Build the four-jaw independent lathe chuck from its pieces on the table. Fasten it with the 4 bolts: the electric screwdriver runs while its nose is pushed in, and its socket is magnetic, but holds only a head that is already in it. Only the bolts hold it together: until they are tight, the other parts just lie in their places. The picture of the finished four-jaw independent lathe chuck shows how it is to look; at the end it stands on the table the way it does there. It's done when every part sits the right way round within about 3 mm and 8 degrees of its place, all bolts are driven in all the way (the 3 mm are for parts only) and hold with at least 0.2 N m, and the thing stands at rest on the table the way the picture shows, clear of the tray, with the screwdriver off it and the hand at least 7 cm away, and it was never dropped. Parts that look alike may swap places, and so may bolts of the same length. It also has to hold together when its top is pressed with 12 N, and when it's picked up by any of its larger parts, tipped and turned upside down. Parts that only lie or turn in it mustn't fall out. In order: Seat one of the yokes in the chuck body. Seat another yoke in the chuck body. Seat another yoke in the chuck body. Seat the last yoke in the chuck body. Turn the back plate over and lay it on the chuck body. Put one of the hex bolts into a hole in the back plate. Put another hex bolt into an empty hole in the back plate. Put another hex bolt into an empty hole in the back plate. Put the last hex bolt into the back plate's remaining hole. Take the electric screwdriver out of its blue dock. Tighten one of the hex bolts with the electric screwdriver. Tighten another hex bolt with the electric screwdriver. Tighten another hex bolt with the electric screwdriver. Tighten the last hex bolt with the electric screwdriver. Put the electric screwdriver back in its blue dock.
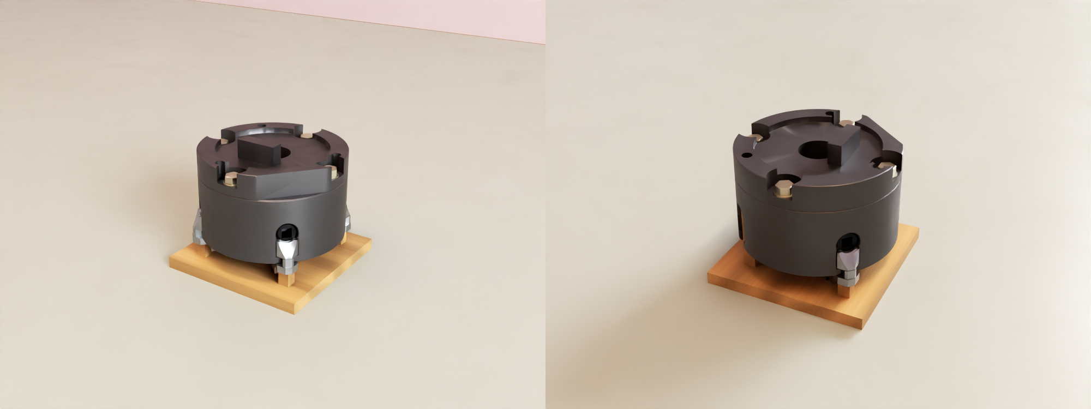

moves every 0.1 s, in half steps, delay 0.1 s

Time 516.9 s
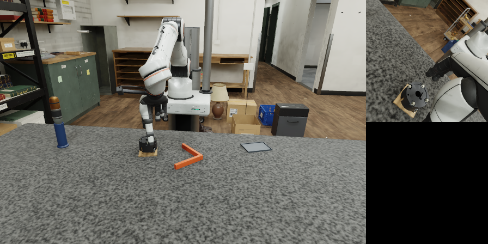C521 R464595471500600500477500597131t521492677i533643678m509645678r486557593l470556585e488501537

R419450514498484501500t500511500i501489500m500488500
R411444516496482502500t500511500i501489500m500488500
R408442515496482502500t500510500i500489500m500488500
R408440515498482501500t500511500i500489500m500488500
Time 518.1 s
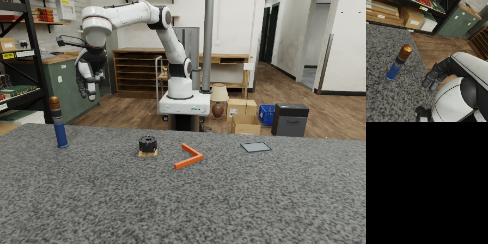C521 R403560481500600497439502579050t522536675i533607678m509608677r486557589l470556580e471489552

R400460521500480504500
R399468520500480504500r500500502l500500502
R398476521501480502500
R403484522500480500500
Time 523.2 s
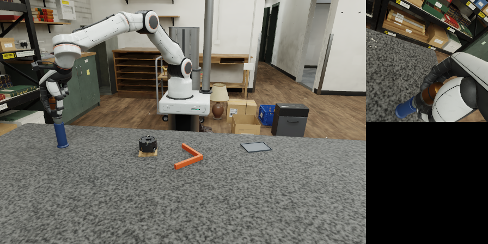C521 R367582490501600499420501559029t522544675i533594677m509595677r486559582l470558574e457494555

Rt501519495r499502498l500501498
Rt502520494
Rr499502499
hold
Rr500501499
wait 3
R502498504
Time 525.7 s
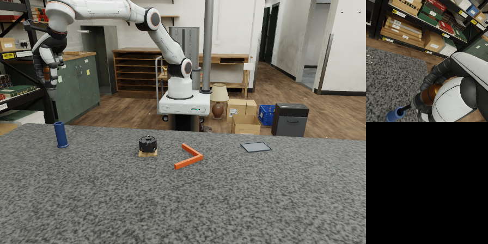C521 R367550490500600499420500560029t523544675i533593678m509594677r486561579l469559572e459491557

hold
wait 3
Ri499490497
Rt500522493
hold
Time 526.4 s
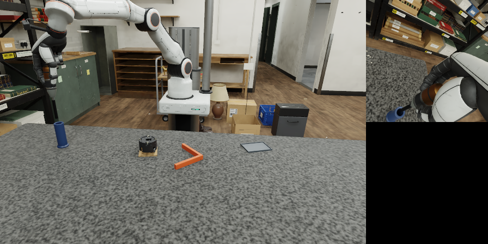C521 R367550490500600499420500559029t522544675i533593677m509594677r486561579l469559572e458491557

hold
Rt501522493
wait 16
R508494502
R516492500
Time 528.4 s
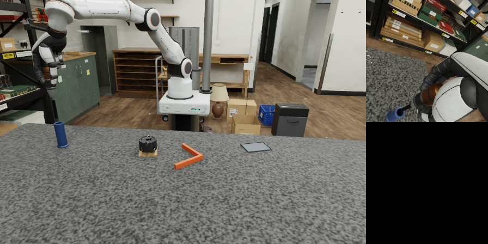C521 R367550490500600499420500560029t522544675i533593677m509594677r486561579l469559572e459491557

R526492498
R536492495
R550494492500502500500
R561494490t502522493i499490498
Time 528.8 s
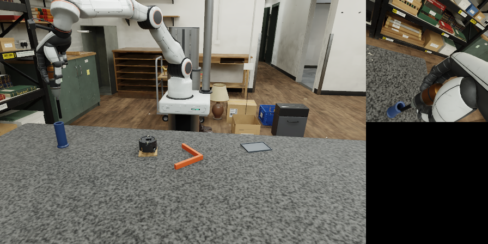C521 R373549489500600499420500560029t522544675i533593677m509594677r486561579l469559572e461489558

R570498487
R577498486502500499500
R583502485m500488495
R584506487503502496500i498490497
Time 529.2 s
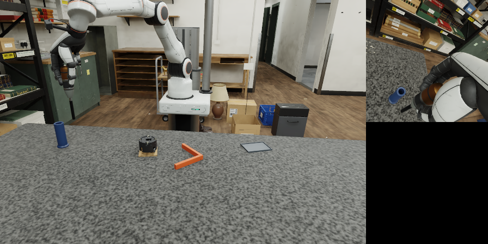C521 R390550485499600500420500560029t522544675i534593678m509594677r486561579l469559572e470483560

R586508486
R584510487
R582510488
R580510489
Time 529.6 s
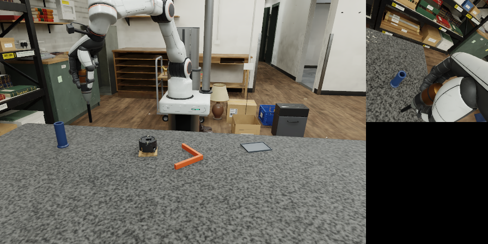C521 R406552483500600500421500561029t522544675i533593678m509594677r486561579l469559572e476481561

R584510487
R582512488
R582514488
R580516489501498497500
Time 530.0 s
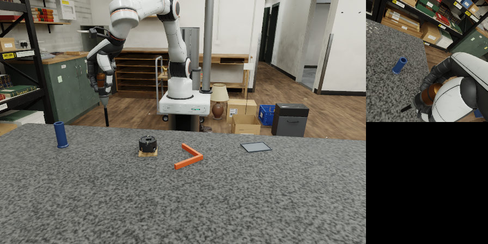C521 R425556480500600500421500561029t522544675i533593678m509594677r486561579l469559572e482479561

R580518489
R580516489499498498500
R577514491498500496500
R573512493498500496500
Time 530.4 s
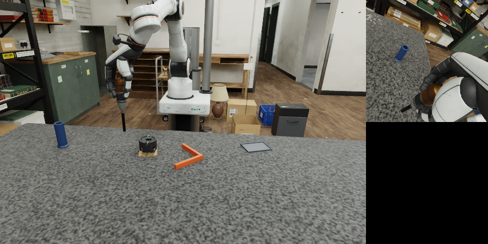C521 R444560477501600500420501560029t522544675i533593678m509594677r486561579l469559572e489478561

R560512498
R546510501
R530508500498500496500
R519504501
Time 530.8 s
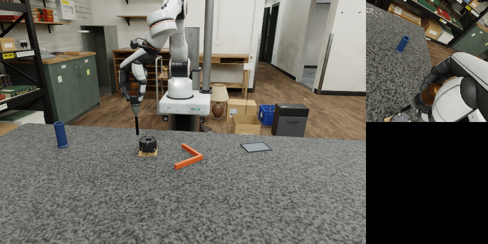C521 R455564476502600499420502560029t522544675i533593678m509594677r486561579l469559572e492478561

R508500502
hold
hold
hold
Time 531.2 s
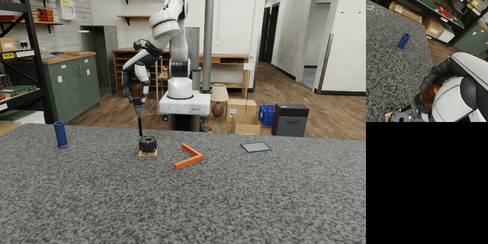C521 R456564476503600499420503560029t522544675i533593678m509594677r486561579l469559572e493478561

hold
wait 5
R499498503
R498502501499498503500
R498506501
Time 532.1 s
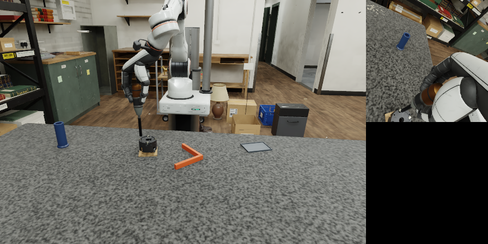C521 R456565476502600499420502560029t522544675i533593678m509594677r486561579l469559572e493478561

R501508502499500503500
R501508502
R499506503
R499508503
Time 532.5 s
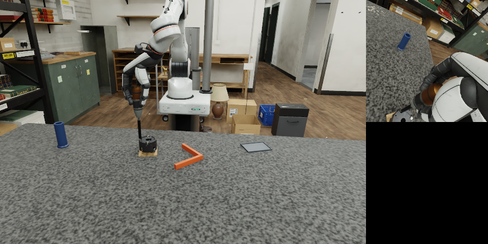C521 R456567476501600498420501560029t522544675i533593678m509594677r486561579l469559572e493478561

R499510503
R501512502
hold
hold
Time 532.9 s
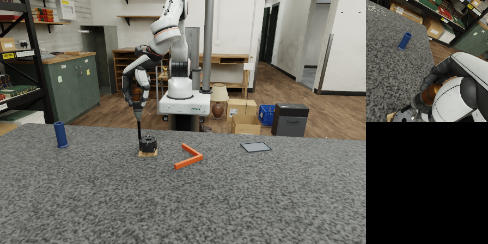C521 R456568476501600498420501559028t522544675i533593678m509593677r486561579l469559572e493478560

R500506504
R500508504
R500508504
R499506503
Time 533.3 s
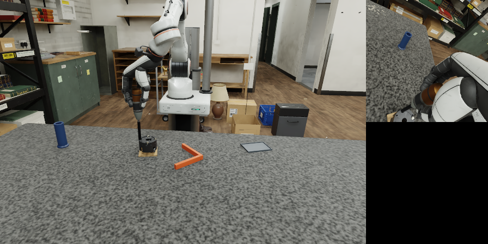C521 R456569476501600498420502559028t522544675i533593678m509594677r486561579l469559572e493478561

R499506503
R499508503
hold
R502508504t501523493
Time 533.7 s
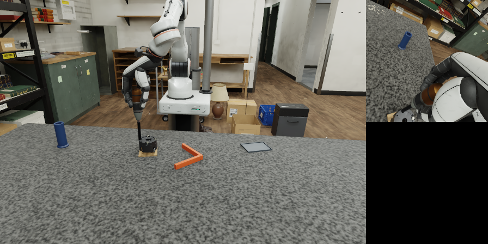C521 R456569476501600498420502560028t522544675i533593678m509594677r486561579l469559572e493478560

hold
R499508503
R499508503
hold
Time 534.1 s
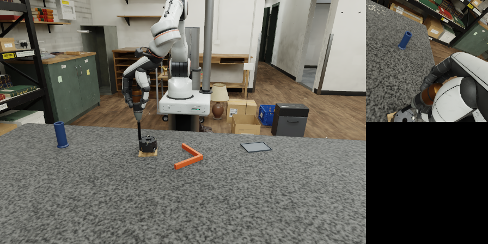C521 R456570476501600498420502560028t522544675i533593678m509594677r486561579l469559572e493479560

hold
hold
hold
hold
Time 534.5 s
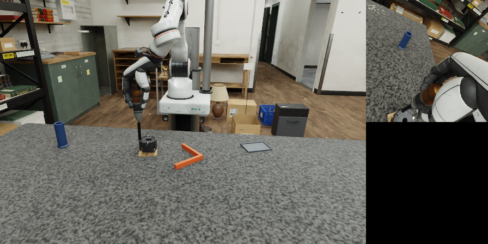C521 R456570476501600498420502560028t522544675i533593678m509594677r486561579l469559572e493479560

hold
hold
R499508503
hold
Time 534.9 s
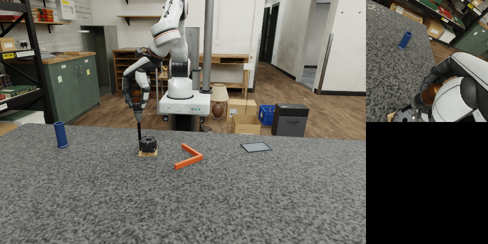C521 R456570476501600498420502559028t522544675i533593678m509594677r486561579l469559572e493479560

R500506504
hold
hold
R499506503
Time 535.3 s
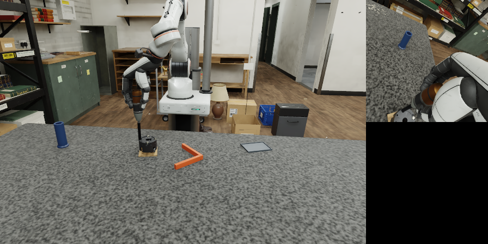C521 R456570476501600498420502559028t522544675i533593678m509594677r486561579l469559572e493479560

hold
R500508504i499491498
Rt512522494i499494499m499485495
Rt514522494
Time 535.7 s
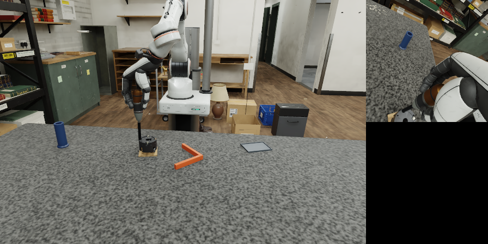C521 R456571476500600498419501559028t519544675i534592678m509595677r486561579l469559572e493479560

Rt507522493i498492498
hold
Rt502523493m500488496
hold
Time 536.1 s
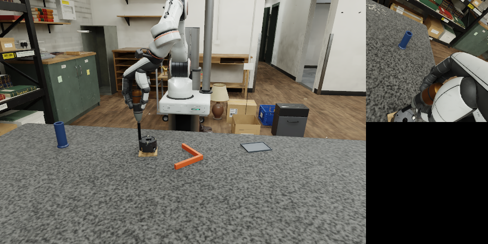C521 R456571476501600498420502559028t523544675i534593678m509594677r486561579l469559572e493479560

R501508502
hold
R499506503i498490497
hold
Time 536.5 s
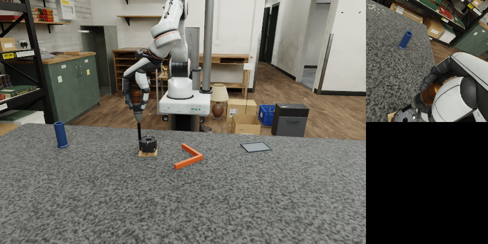C521 R456571476500600498420501559028t523544675i534593678m509594677r486561579l469559572e493479560

Rt501522493
hold
hold
hold
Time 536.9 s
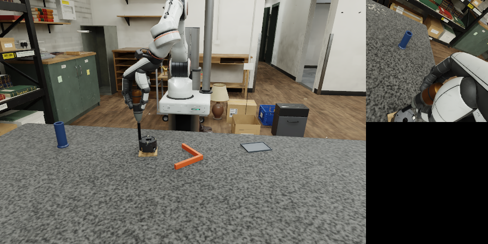C521 R456571476501600498420502559028t523544675i534593678m509594677r486561579l469559572e493479560

hold
hold
R501504502
R502500504i498491498
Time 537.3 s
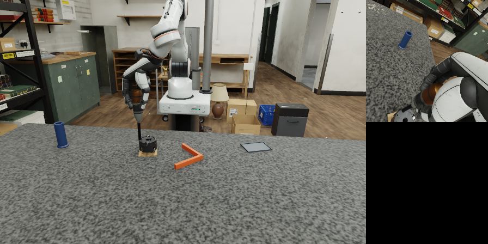C521 R456571476501600498420502560028t523544675i534593678m509594677r486561579l469559572e493479560

R500494504
R499488503
R498482501
R503474501
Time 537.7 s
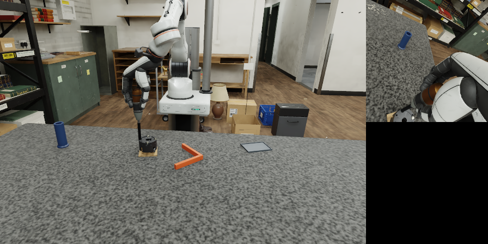C521 R456569476501600499420501559028t523544675i533593678m509595678r486561579l469559572e493479560

R511468503
R521478505
R531486506
R540490506
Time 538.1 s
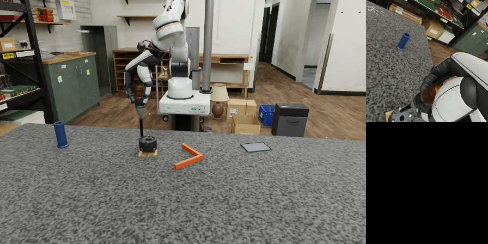C521 R460565477501600498420502560028t523545675i533593678m509595678r486561579l469559572e494477562

R546494505
R543498504
R536498504m500487495
R527498504
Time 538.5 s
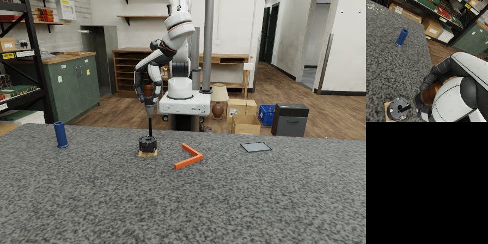C521 R469564477500600498420501560028t523545675i533593678m509595678r486561579l469559572e497477563

R518498504
R510498502t501522493
hold
R499496503
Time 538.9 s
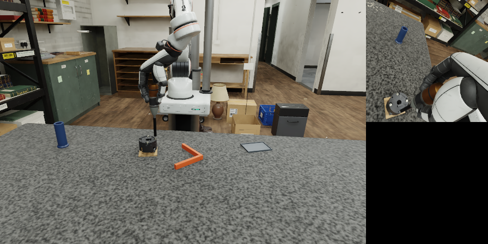C521 R472565477501600498420501560028t523545675i533593678m509595678r486561579l469559572e498477563

hold
hold
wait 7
R500502500502500499500
R499506498504500500500
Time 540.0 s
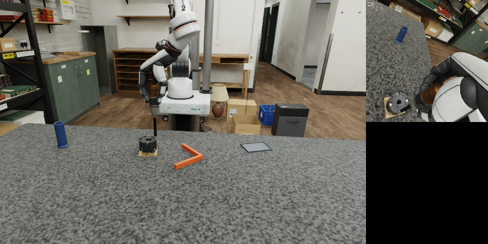C521 R472564478501600498420502560028t523545675i533593678m509595678r486561579l469559572e498477563

R497508499
R499506503
R500506504
R499508503t500521493
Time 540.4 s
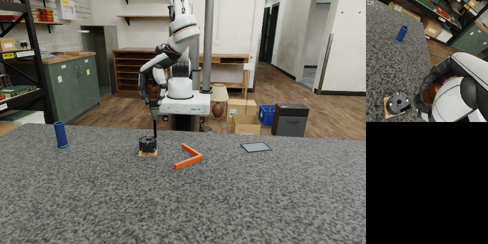C521 R472567477501600501420500560028t523545675i533593678m509595678r486561579l469559572e498478561

R499508503
R499510503
R501510502t501522493m499486495
R501508502
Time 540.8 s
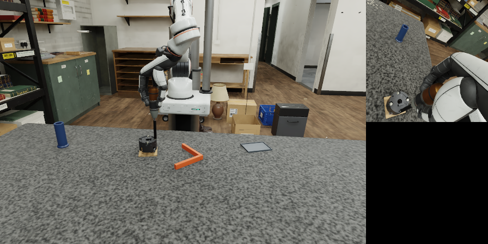C521 R472568477500600500420500559028t522544675i533593678m509595677r486561579l469559572e498478560

Rt502522493
hold
R499506503
R499506503
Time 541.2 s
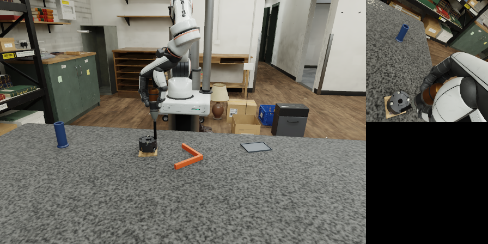C521 R472569477500600500420500559028t522545675i533593678m508594677r486561579l469559572e498479560

R500508504
hold
hold
R501506502
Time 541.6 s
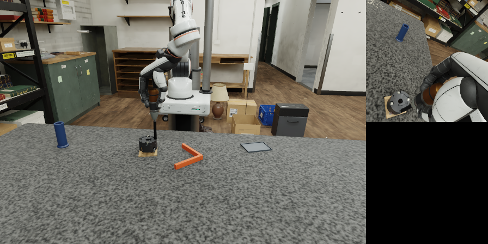C521 R472569477500600500420500560028t522545675i533593678m508594677r486561579l469559572e498479560

R501508502
R499508503
hold
R500508504
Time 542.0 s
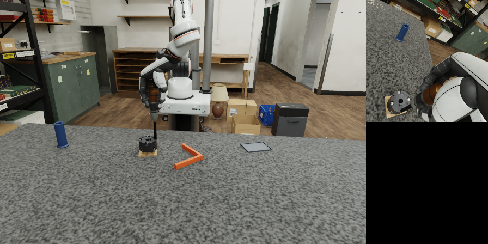C521 R472570477500600500420500560028t522545675i533593678m508594677r486561579l469559572e498479560

hold
R501506502
hold
hold
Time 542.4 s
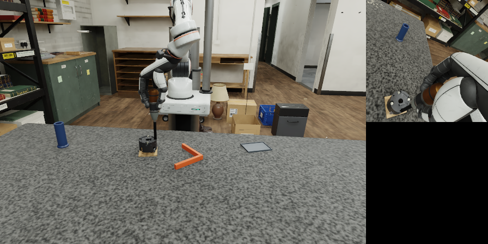C521 R472570477500600500420500560028t522545675i533593678m508594677r486561579l469559572e498479560

hold
hold
hold
hold
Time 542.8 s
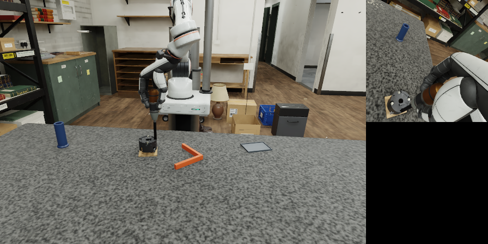C521 R472570477500600500420500560028t522545675i533593678m508594677r486561579l469559572e498479560

hold
R500506504
hold
hold
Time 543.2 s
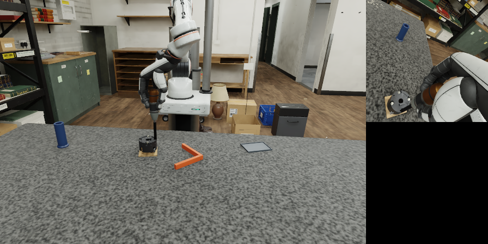C521 R472570477500600500420500560028t522545675i533593678m508594677r486561579l469559572e498479560

R501506502
hold
Rm501486494
Rt509522493
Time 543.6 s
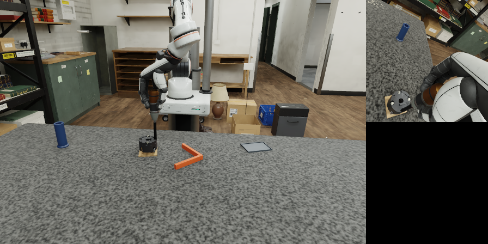C521 R472571477500600500419500559028t514545675i533591678m509596678r486561579l469559572e498479560

R501506506t513522493i499494498m499484494
R500506504i498492498
Rt504522493i498490497m499486495
Rt502521493
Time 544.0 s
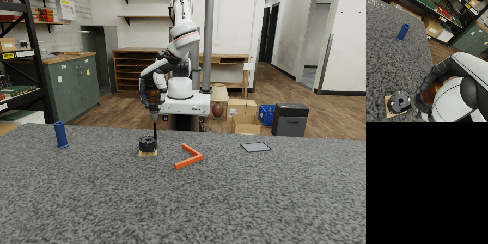C521 R472571477500600500419500559028t524545675i534593678m509594677r486561579l469559572e498479560

Rt501521493
R499506503
hold
hold
Rt500521493
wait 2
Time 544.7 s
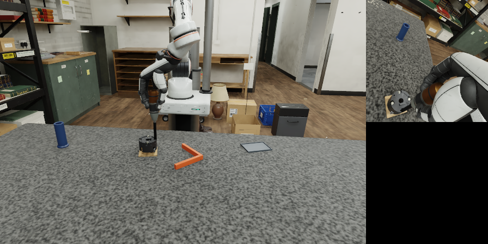C521 R472571477501600500420500559028t524545675i533593678m508594677r486561579l469559572e498479560

hold
hold
hold
R501502502
R502500504
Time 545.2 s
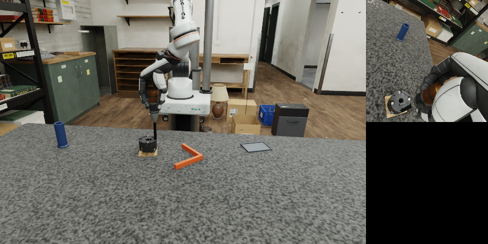C521 R472571477501600500420500560028t523544675i533593678m508594677r486561579l469559572e498479560

R502496504
R500490504
R499482503
R495476498
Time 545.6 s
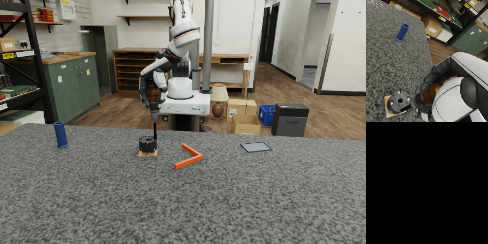C521 R472570477501600501420500560028t523544675i533593678m508594677r486561579l469559572e498479560

R490470494t500522493
R484478488
R480484479
R475490475
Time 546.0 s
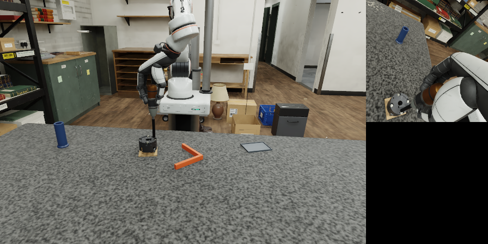C521 R470565475501600501420500560028t522544675i533593678m508594677r486561579l469559572e497480558

R472494474
R477498478
R485498485
R492496493
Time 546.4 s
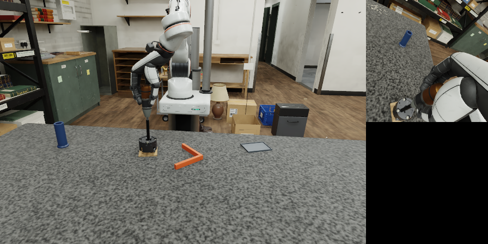C521 R465565469501600501420500560028t522544675i533593678m508594677r486561579l469559572e496483554

hold
hold
hold
R499496503
